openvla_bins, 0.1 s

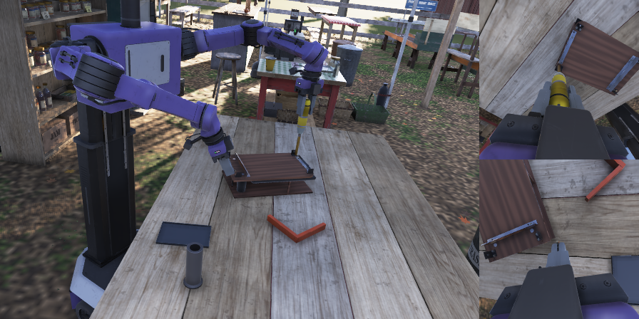R -34 36 1175, 34 78 53, 9 53 -84, 2. L 245 -182 1367, -10 90 43, -87 13 -47, 34. Base. Camera 685, 10 -89 -45

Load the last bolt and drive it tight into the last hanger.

138 122 140 129 125 117 0 128 128 128 128 128 128 1 128 128 128
